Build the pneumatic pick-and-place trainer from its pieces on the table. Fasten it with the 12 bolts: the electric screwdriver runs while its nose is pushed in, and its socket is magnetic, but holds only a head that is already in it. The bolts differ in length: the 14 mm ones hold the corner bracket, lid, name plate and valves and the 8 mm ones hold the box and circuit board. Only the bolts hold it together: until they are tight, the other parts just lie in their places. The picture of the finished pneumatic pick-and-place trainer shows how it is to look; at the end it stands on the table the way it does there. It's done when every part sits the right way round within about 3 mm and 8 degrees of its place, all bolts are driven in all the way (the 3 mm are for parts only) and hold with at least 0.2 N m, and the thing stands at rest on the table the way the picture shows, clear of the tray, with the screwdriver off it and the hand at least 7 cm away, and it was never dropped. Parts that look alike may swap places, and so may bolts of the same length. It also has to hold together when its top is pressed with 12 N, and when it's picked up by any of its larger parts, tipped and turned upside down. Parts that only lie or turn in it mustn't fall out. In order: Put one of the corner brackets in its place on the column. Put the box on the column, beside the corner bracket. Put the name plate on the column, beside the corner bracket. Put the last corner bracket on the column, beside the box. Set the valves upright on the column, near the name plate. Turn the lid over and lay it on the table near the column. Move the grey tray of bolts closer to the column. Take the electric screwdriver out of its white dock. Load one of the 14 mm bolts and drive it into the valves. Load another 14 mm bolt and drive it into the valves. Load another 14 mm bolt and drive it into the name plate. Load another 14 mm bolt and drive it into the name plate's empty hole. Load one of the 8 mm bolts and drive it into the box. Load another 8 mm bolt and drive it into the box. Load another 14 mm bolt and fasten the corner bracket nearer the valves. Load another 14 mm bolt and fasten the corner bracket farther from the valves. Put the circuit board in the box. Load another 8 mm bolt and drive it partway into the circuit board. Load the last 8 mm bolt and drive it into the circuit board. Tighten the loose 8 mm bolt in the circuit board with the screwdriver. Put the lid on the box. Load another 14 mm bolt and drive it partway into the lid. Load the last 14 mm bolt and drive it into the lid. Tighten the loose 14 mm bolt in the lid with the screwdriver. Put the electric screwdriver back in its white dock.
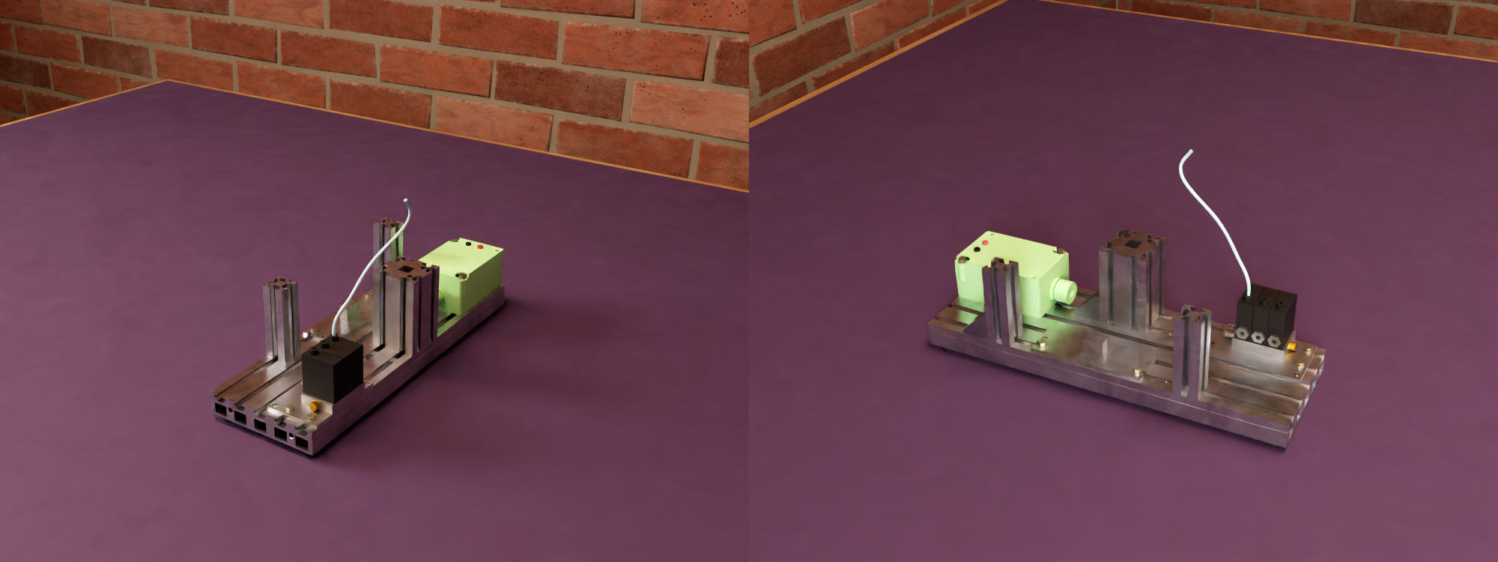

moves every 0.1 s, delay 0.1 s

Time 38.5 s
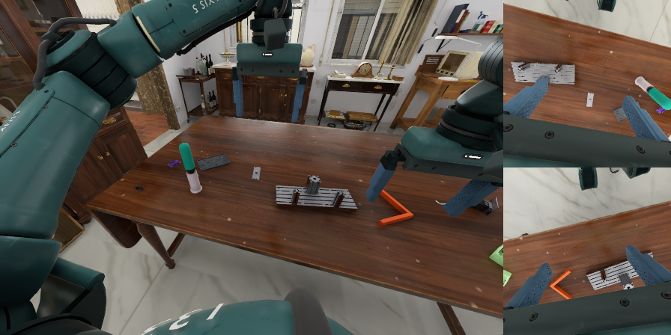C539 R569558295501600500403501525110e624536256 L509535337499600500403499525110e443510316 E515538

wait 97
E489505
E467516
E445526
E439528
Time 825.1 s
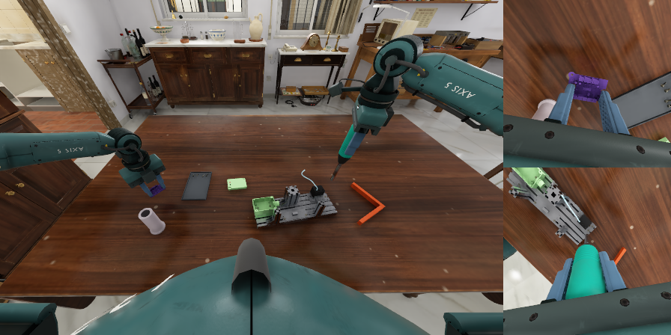C546 R568573339499600499535501594036e616536283 L420621338500600502570499571037e383533281 E500545

L549496493499510499500
L549496493499510499500
L550496492500510500500
L550496492500510500500
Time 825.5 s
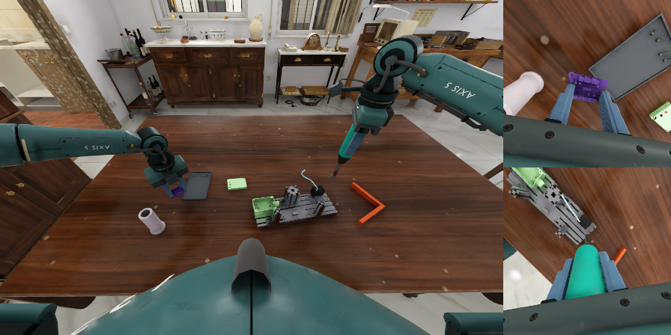C546 R568573339499600499535501594036e616536283 L438619335501600501579499562037e389533286 E500545

L549496493500510499500
L549496493500510499500
L550496493500510500500
L549495493500510500500e533496520
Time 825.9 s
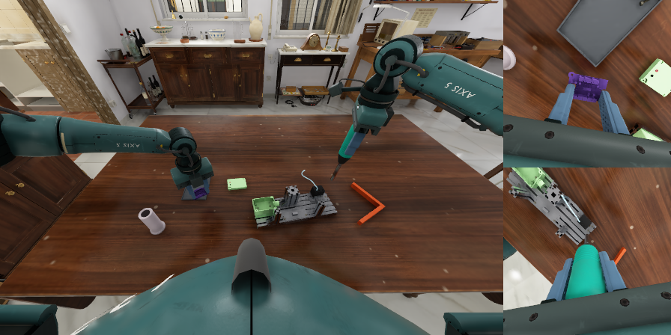C546 R568573339499600499535501594036e616536283 L461617332501600501588499548037e402533297 E500545

L549495493500510499500
L549495493500510499500
L549495493500510500500
L549495494500510500500
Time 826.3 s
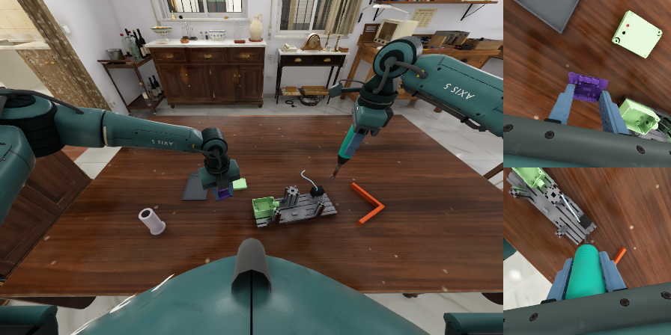C546 R568574339499600499535501594036e616536283 L482616329501600500594499535037e417533304 E500545

L549496494500509499500
L548497493500509499500
L546498494501509500500
L539502495501508500500
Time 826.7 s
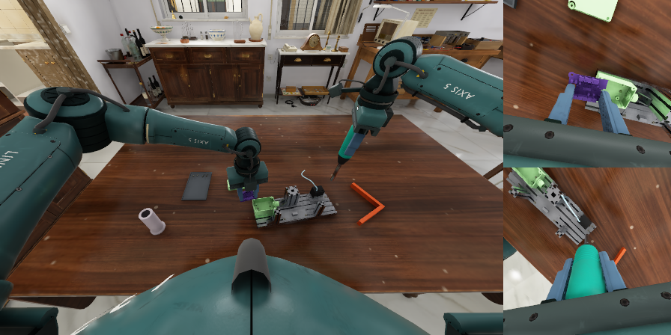C546 R568574339499600499535501594036e616536283 L502614327501600500598499522037e434534308 E500545

L531507496500506500500
L518512498500504499500
L509515499
L502514500
